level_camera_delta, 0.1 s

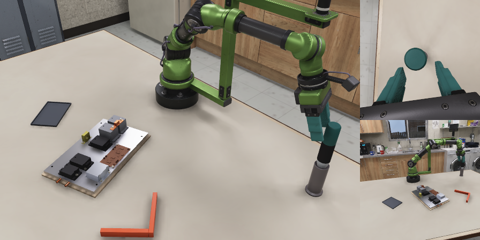R 353 548 707, 29 94 -18, -54 0 -84, 57. Camera 757, 0 59 81, 100 0 0

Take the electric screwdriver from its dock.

R519522488500500500500
